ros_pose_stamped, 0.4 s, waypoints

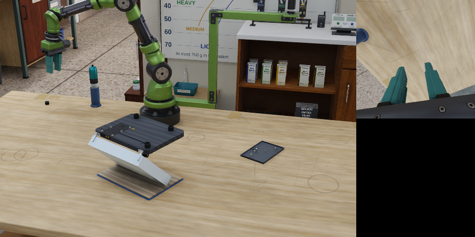R 69 -431 214, 1 -11 -99, 95 -29 4, 34. Camera 1824 575 840, -88 -24 -40, -26 97 -1
pose: {position: {x: 0.0689, y: -0.4310, z: 0.2136}, orientation: {x: 0.804, y: 0.592, z: -0.030, w: 0.049}}
gripper: {position: 0.0344}

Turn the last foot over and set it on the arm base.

pose: {position: {x: -0.0196, y: -0.5264, z: 0.1445}, orientation: {x: 0.867, y: 0.495, z: -0.047, w: 0.033}}
